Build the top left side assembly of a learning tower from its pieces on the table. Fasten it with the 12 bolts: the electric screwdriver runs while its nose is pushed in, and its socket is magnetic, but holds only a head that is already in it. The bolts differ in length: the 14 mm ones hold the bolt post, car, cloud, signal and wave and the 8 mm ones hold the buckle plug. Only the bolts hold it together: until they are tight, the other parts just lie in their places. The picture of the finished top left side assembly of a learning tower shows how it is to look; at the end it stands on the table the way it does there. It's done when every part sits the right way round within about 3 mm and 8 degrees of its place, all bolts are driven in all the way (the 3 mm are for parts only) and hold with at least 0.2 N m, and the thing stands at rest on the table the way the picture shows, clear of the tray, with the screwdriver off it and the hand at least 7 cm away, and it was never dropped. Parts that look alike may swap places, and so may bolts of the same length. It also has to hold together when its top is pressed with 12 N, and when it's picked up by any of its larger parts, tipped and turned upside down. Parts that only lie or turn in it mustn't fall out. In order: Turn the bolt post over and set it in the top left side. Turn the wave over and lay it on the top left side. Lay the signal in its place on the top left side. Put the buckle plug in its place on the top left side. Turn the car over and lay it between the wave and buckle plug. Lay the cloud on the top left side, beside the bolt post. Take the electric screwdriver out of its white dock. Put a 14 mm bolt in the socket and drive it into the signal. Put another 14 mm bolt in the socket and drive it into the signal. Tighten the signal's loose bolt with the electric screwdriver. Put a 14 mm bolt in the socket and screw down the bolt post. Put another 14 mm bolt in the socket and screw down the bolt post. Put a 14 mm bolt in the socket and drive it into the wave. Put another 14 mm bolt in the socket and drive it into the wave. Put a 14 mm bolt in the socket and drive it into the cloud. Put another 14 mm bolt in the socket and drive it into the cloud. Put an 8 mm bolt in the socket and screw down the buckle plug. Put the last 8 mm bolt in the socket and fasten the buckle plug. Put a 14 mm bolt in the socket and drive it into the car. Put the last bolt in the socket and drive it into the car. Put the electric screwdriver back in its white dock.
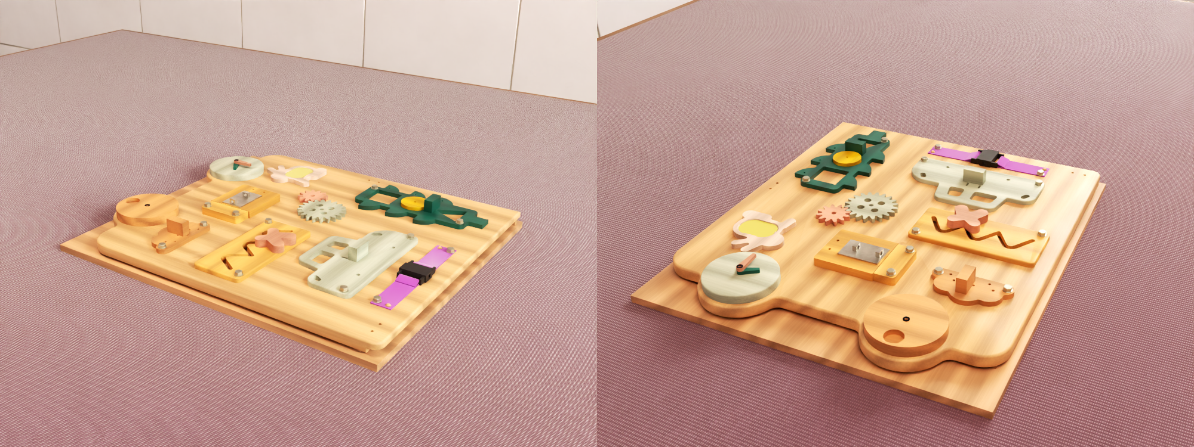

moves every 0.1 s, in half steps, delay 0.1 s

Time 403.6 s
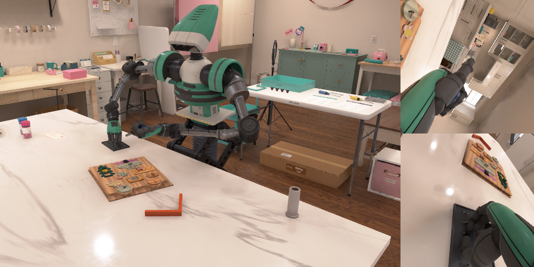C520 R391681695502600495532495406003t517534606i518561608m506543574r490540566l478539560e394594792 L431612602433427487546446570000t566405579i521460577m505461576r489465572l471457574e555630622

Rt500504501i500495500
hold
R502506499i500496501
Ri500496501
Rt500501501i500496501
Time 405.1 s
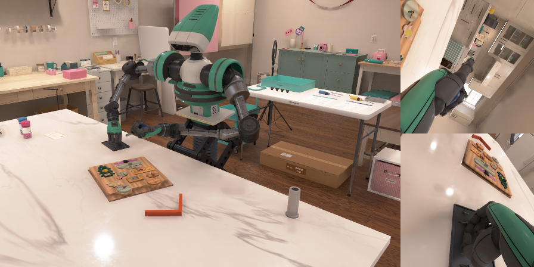C520 R391681695502600495532494406000t518539605i519552607m506543570r491540561l479539555e394595792 L431612602433427487546446570000t566405579i521460577m505461576r489465572l471457574e555630622

R501502502m500500497
Rr499501498l500501499
R501500502m500501498l500501499
R501496502r500501499
R501492502r500501499
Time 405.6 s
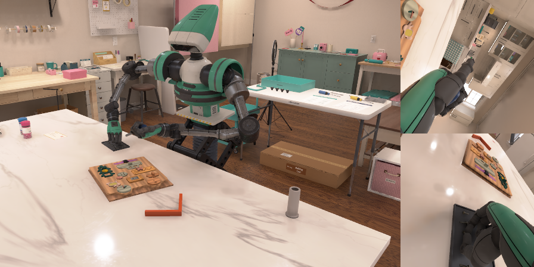C520 R391681695502600495532495406000t518539606i519552608m506544566r490541559l479541553e394595792 L431612602433427487546446570000t566405579i521460577m505461576r489465572l471457574e555630622

R500484500t500503499i501497498
R500478500
R500474500
R500474500
R500480500
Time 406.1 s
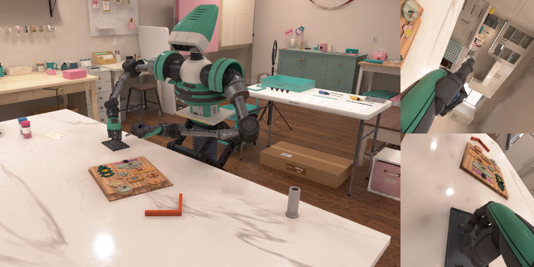C520 R391676695502600495532495406000t518539606i520552608m506544565r490542558l479541553e394592793 L431612602433427487546446570000t566405579i521460577m505461576r489465572l471457574e555630622

R500488500
hold
hold
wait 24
Ri500496498
hold
